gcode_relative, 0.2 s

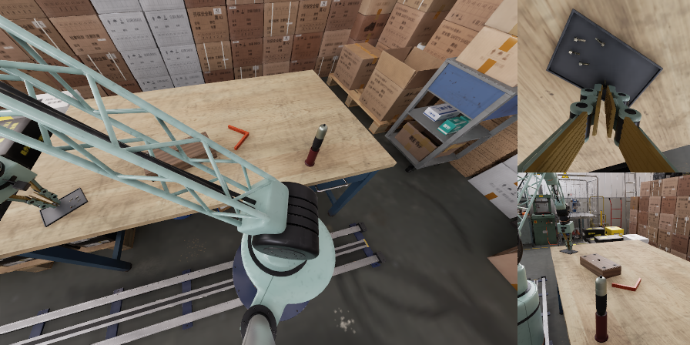R 891 319 29, 22 4 -97, -19 98 0, 6. Base. Camera 16 148 668, 29 -49 -82, -86 -51 0

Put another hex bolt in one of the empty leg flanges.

G91 G1 X-0.9 Y-0.5 Z13.0 A0.0 B0.1 C-1.0 S5.2
